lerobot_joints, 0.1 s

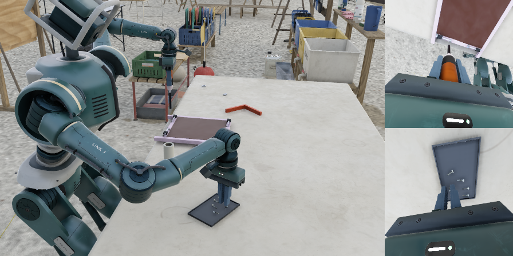R joints 62 20 -64 77 -119 98 -14, 526 -103 41, 0 0 -100, -89 46 0, 9. L joints 50 126 -54 118 -70 81 1, 223 522 218, 0 0 -100, 6 -100 0, 30. Torso joints 332. Base. Camera 579 -1116 738, -14 90 -41, 99 16 1
{"right_j1.pos": 62.4, "right_j2.pos": 19.9, "right_j3.pos": -64.3, "right_j4.pos": 77.1, "right_j5.pos": -118.9, "right_j6.pos": 98.2, "right_j7.pos": -13.7, "right_grip.pos": 8, "left_j1.pos": 50.4, "left_j2.pos": 126.2, "left_j3.pos": -54.5, "left_j4.pos": 118.1, "left_j5.pos": -69.7, "left_j6.pos": 81.1, "left_j7.pos": 1.2, "left_grip.pos": 27, "t1.pos": 332.3, "forward.pos": 0.0, "left.pos": 0.0, "turn_left.pos": 0.0}

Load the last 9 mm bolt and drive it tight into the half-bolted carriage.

{"right_j1.pos": 62.3, "right_j2.pos": 19.7, "right_j3.pos": -64.4, "right_j4.pos": 76.7, "right_j5.pos": -119.0, "right_j6.pos": 97.9, "right_j7.pos": -13.9, "right_grip.pos": 8, "left_j1.pos": 50.4, "left_j2.pos": 126.3, "left_j3.pos": -54.4, "left_j4.pos": 118.1, "left_j5.pos": -69.6, "left_j6.pos": 81.2, "left_j7.pos": 1.2, "left_grip.pos": 0, "t1.pos": 332.3, "forward.pos": 0.0, "left.pos": 0.0, "turn_left.pos": 0.0}
